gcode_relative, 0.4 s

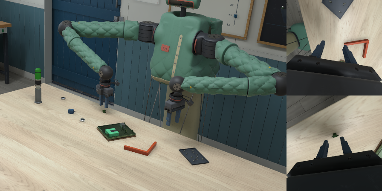R 504 -232 54, 1 0 -100, 17 99 0, 39. L 563 286 134, 0 0 -100, 98 -18 0, 58. Base. Camera 2084 1065 898, -79 -51 -35, -57 82 9

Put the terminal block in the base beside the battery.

T1 G91 G1 X0.2 Y0.5 Z-2.8
T2 G91 G1 X0.4 Y0.8 Z-0.4
M100 (base) 0.0 -0.1 -0.1
